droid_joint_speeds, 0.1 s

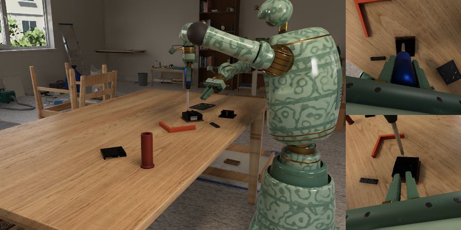R joints 87 41 -89 123 -141 44 18, 489 11 108, 34 73 -59, 91 -42 -1, 12. L joints 126 26 -102 92 -105 106 61, 537 105 216, 1 0 -100, 50 -86 0, 34. Torso joints 210. Base. Camera -92 1522 427, 44 -87 -25, -89 -45 0

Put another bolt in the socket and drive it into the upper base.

[0.00, 0.01, 0.00, 0.01, 0.00, 0.00, 0.00, 0.89, -0.05, 0.01, -0.01, 0.05, -0.03, -0.05, 0.06, 1.00, 0.000, 0.000, 0.000, 0.00]
